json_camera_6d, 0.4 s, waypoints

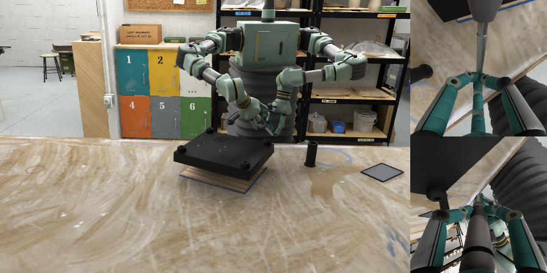R 223 -63 1387, 51 44 74, 1 -86 50, 24, tips 0 -20 146, 17 10 146, -18 9 146. L 306 -16 1492, -19 96 19, -96 -22 18, 0, tips 0 3 145, 4 -2 145, -5 -5 147. Base. Camera 641, 1 -93 -38
{"right": {"position": [0.223, -0.063, 1.387], "rotation": [-0.858, 0.251, 0.448, 0.010, -0.864, 0.503], "gripper": 0.024, "thumb": [0.000, -0.020, 0.146], "index": [0.017, 0.010, 0.146], "middle": [-0.018, 0.009, 0.146]}, "left": {"position": [0.306, -0.016, 1.492], "rotation": [-0.212, 0.149, -0.966, -0.959, -0.221, 0.176], "gripper": 0.000, "thumb": [0.000, 0.003, 0.145], "index": [0.004, -0.002, 0.145], "middle": [-0.005, -0.005, 0.147]}, "base": [0.000, 0.000, 0.000]}

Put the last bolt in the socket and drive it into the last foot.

{"right": {"position": [0.210, -0.073, 1.369], "rotation": [-0.859, 0.250, 0.446, 0.009, -0.865, 0.502], "gripper": 0.020, "thumb": [0.001, 0.012, 0.125], "index": [-0.018, -0.014, 0.112], "middle": [0.017, -0.010, 0.119]}, "left": {"position": [0.306, -0.016, 1.492], "rotation": [-0.212, 0.149, -0.966, -0.959, -0.221, 0.176], "gripper": 0.050, "thumb": [0.000, -0.026, 0.122], "index": [-0.031, 0.018, 0.109], "middle": [0.034, 0.020, 0.106]}, "base": [0.000, 0.000, 0.000]}
